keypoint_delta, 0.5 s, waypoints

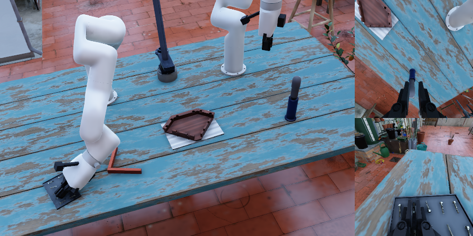R -501 1085 846, -72 52 -46, -54 0 84, 6. L 289 775 1269, 0 100 0, 43 0 90, 17. Camera 1113, -5 67 74, 100 7 0

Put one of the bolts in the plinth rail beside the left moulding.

R510462506503509508508509498 L500500500
